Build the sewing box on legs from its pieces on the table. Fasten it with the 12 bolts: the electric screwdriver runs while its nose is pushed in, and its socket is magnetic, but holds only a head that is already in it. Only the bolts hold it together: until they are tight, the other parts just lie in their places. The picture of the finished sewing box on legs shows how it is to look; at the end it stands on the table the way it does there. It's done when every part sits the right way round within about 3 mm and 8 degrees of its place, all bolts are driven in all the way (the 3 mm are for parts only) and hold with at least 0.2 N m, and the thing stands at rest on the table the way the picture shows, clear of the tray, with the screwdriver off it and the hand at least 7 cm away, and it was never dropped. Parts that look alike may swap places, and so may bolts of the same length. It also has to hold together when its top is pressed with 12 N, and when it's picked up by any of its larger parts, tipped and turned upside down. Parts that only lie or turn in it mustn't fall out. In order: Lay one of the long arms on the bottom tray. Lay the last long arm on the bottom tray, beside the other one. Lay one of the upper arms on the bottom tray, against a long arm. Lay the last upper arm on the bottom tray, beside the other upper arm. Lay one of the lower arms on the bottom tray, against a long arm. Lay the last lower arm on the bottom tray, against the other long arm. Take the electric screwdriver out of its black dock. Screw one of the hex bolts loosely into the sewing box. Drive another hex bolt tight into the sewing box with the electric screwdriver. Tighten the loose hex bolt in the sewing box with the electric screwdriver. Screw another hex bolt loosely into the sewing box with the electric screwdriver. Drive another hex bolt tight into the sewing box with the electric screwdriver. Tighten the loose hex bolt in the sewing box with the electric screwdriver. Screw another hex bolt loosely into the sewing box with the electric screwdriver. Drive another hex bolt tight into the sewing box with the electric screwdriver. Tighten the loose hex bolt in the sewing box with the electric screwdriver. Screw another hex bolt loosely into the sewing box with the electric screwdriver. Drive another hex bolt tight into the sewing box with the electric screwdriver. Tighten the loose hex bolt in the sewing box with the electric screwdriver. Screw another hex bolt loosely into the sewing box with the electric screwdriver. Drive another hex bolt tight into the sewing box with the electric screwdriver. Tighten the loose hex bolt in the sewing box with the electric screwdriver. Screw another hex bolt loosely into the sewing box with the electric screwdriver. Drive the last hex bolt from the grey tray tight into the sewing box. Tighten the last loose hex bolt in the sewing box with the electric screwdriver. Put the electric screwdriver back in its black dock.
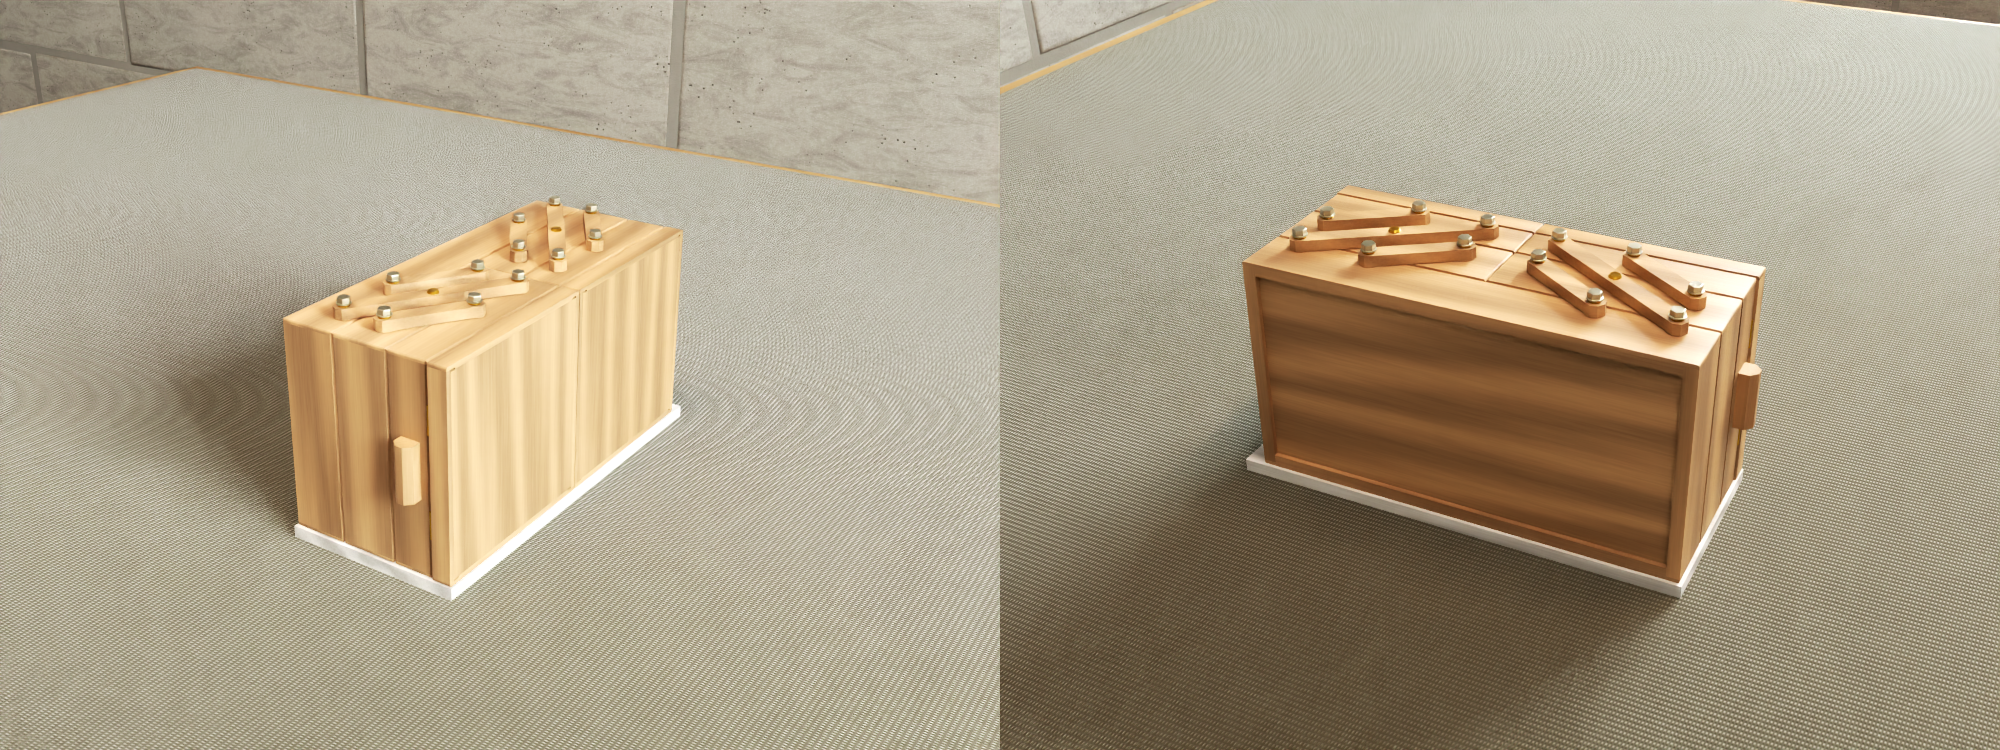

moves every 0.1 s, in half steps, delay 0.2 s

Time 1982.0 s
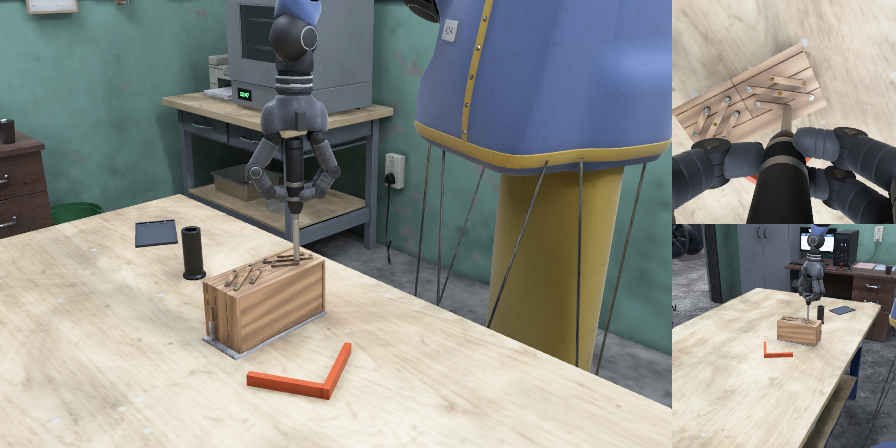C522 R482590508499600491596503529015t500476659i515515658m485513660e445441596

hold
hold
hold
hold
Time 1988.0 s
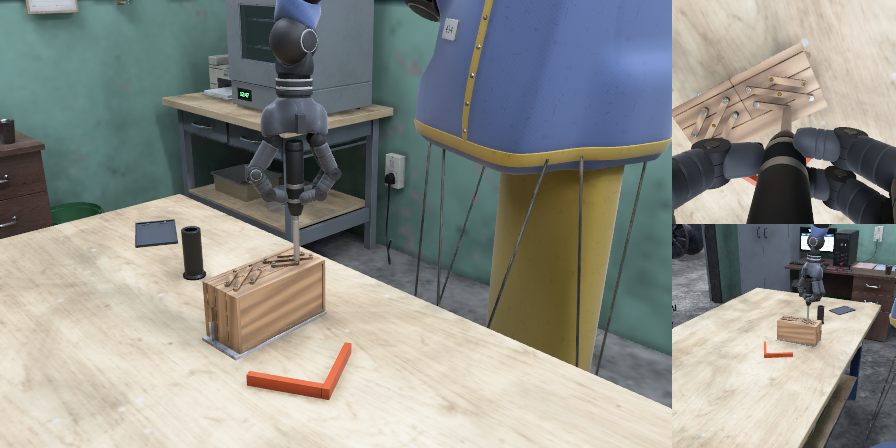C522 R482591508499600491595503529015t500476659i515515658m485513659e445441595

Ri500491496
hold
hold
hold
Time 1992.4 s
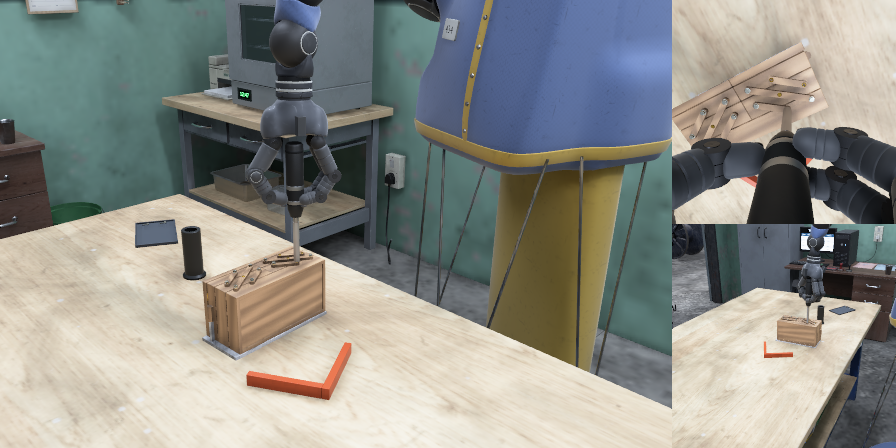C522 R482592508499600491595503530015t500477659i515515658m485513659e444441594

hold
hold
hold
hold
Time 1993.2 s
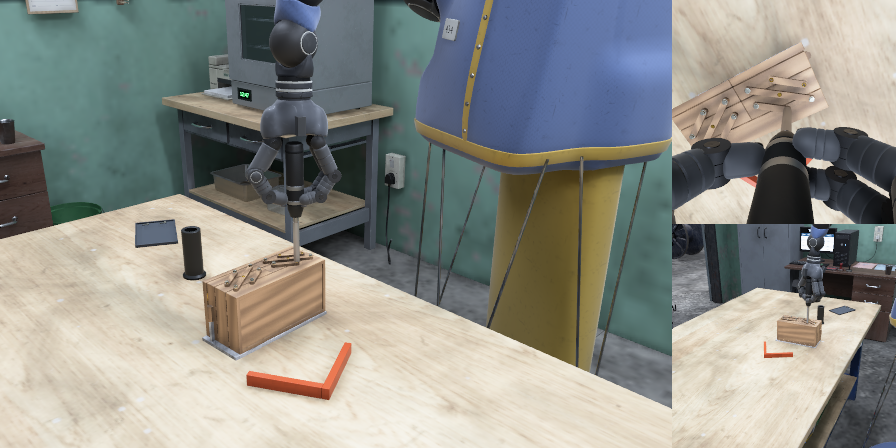C522 R482592508499600491595503530015t500477659i515515658m485513659e444441594

hold
hold
hold
hold
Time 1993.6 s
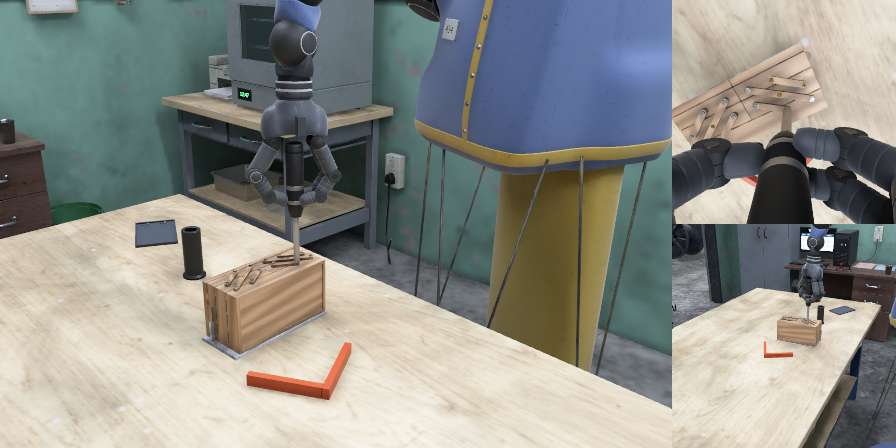C522 R482592508499600491595503530015t500477659i515515658m485513659e444441594

hold
Rm500491496
hold
hold
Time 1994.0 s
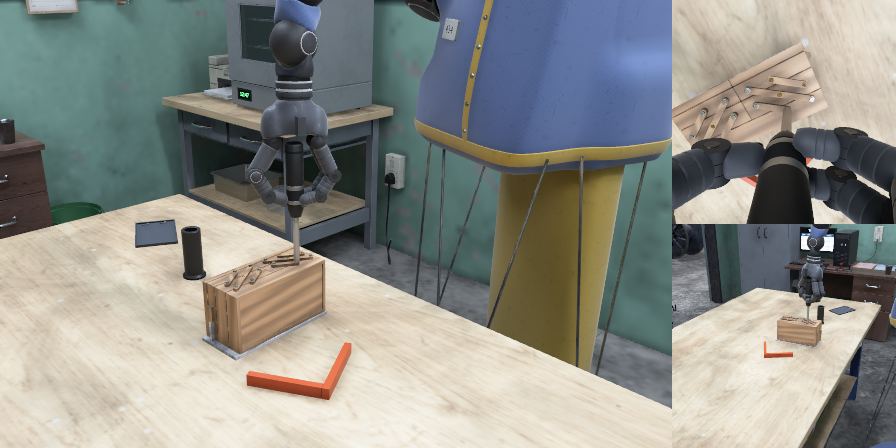C522 R482592508499600491595503530015t500477659i515515658m485513659e444441594

hold
hold
hold
hold
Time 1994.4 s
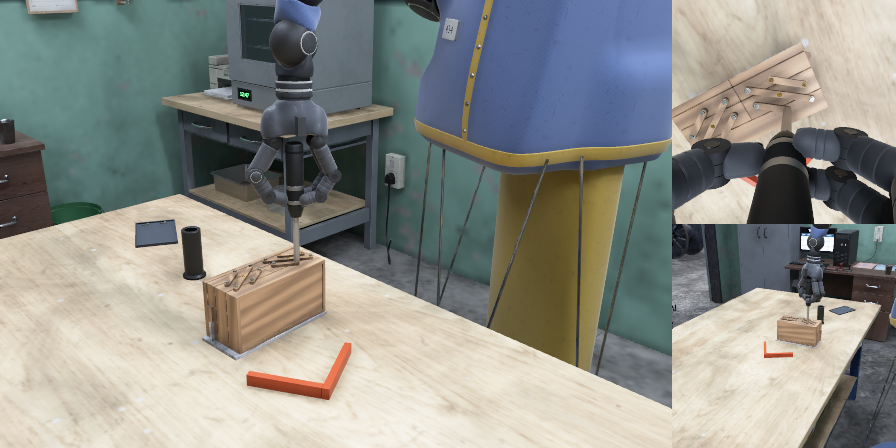C522 R482592508499600491595503530015t500477659i515515658m485513659e444441594

hold
hold
hold
hold
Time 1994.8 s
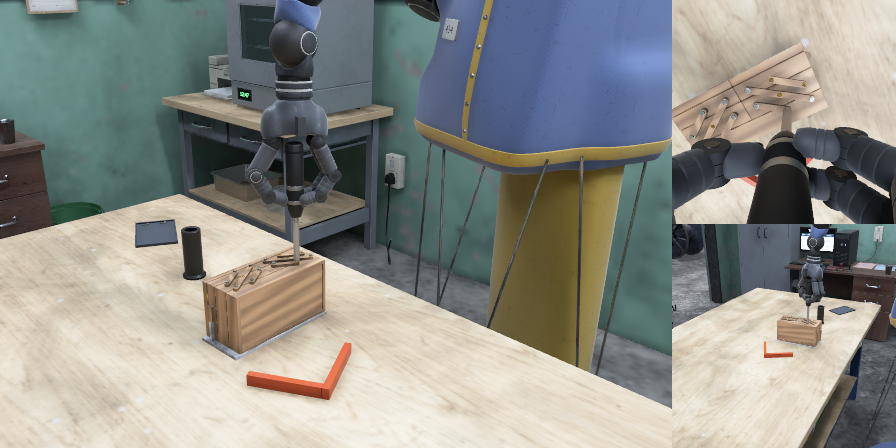C522 R482592508499600491595503530015t500477659i515515658m485513659e444441594

hold
hold
hold
hold
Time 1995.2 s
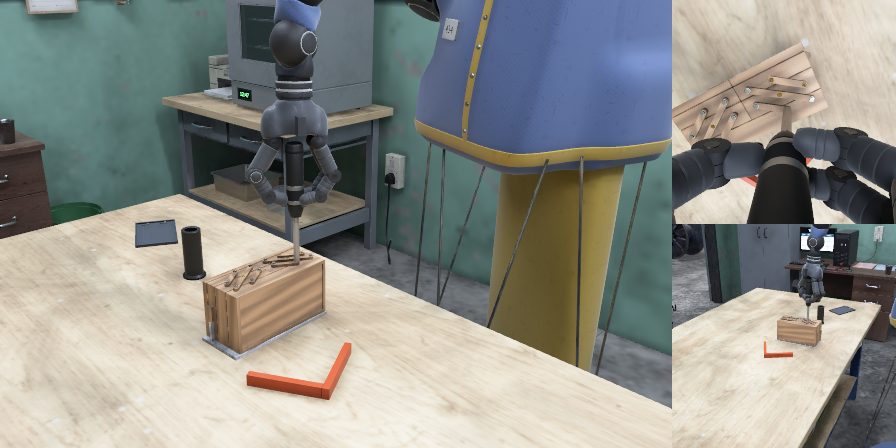C522 R482592508499600491595503530015t500477659i515515658m485513659e444441594

hold
hold
hold
hold
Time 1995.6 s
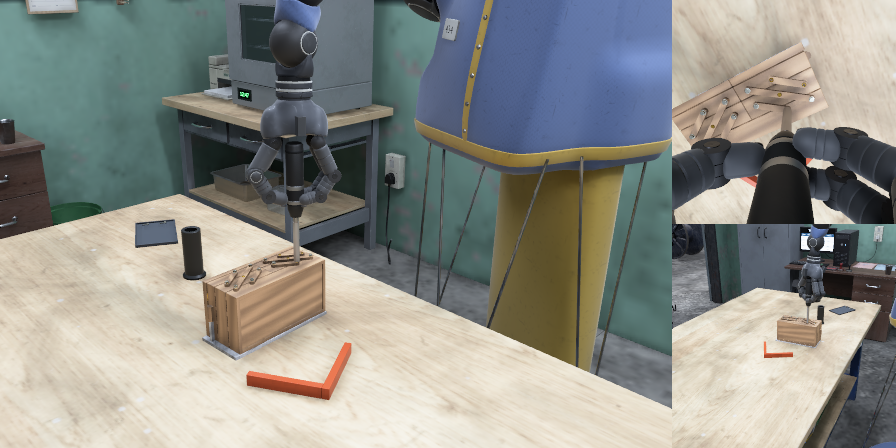C522 R482592508499600491595503530015t500477659i515515658m485513659e444441594

hold
hold
Rt500512494
hold
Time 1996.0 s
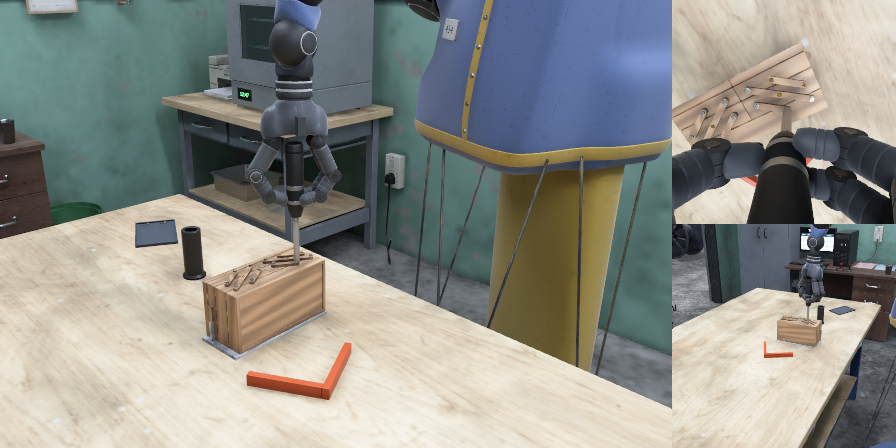C522 R482592508499600491595503530015t500477659i515515658m485513659e444441594

hold
hold
hold
hold
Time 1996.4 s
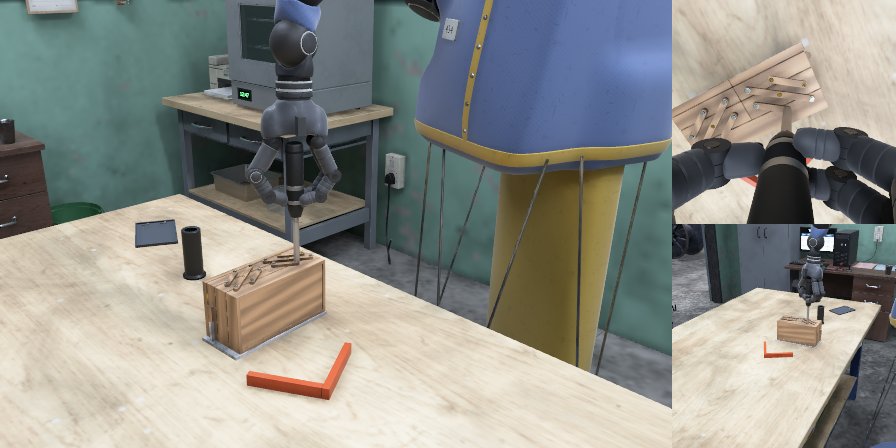C522 R482592508499600491595503530015t500477659i515515658m485513659e444441594

hold
Ri500492497
R502500498
R496500498502500496500
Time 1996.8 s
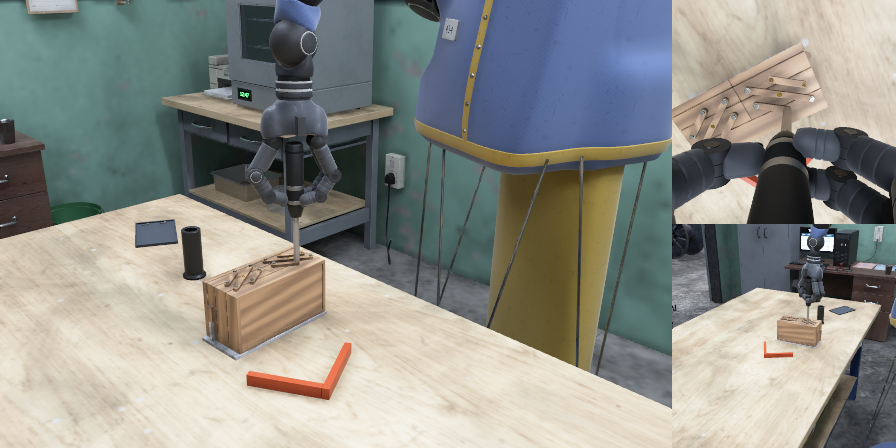C522 R482592508499600491595503530015t500477659i515515658m485513659e444441594

R488502496504500488500
R478504494506502478500
R468506490508502470500
R464508487510500468500
